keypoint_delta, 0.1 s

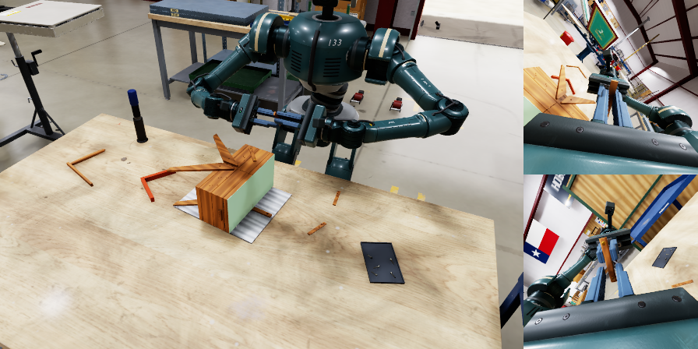R 48 529 948, 91 -1 -41, -30 64 -71, 19. L 58 508 923, -91 0 42, 32 -64 70, 10. Base. Camera 860, 1 61 79, 100 -1 0

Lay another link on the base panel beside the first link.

R499500500495513486507488514 L500500500497506493504494506
